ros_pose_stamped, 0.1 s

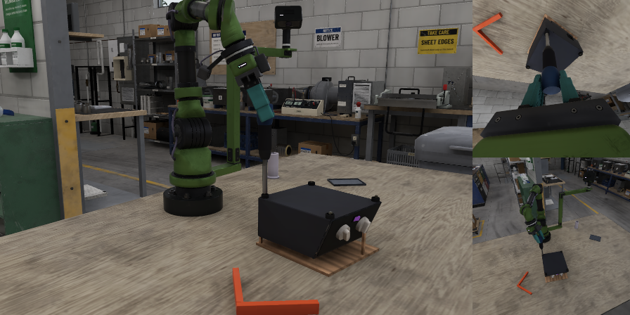R 317 -94 296, 35 24 -91, -55 84 1, 34. Camera 821 -805 378, -62 76 -20, 77 64 0
pose: {position: {x: 0.3175, y: -0.0943, z: 0.2964}, orientation: {x: -0.277, y: 0.936, z: 0.065, w: 0.206}}
gripper: {position: 0.0343}

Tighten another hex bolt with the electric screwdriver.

pose: {position: {x: 0.3173, y: -0.0944, z: 0.2971}, orientation: {x: -0.277, y: 0.936, z: 0.065, w: 0.207}}
gripper: {position: 0.0009}
